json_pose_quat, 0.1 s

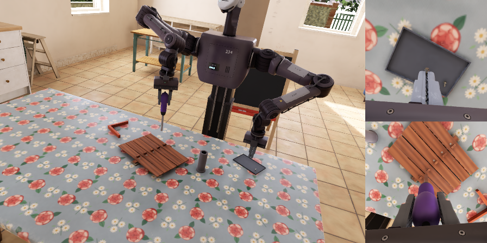R 476 -164 293, 0 0 -100, 47 -88 0, 35. L 327 289 60, -1 0 -100, 8 100 0, 2. Base. Camera 1495 277 781, -84 -28 -46, -37 92 12
{"right": {"position": [0.476, -0.164, 0.293], "rotation": [0.000, 0.971, 0.240, 0.001], "gripper": 0.035}, "left": {"position": [0.327, 0.289, 0.060], "rotation": [0.003, -0.038, -0.999, -0.002], "gripper": 0.002}, "base": [0.000, 0.000, 0.000]}

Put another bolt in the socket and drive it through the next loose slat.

{"right": {"rotation": [-0.001, 0.971, 0.240, 0.001], "gripper": 0.000}, "left": {"position": [0.334, 0.264, 0.063], "rotation": [0.003, -0.173, -0.985, -0.002], "gripper": 0.000}, "base": [0.000, 0.000, 0.001]}
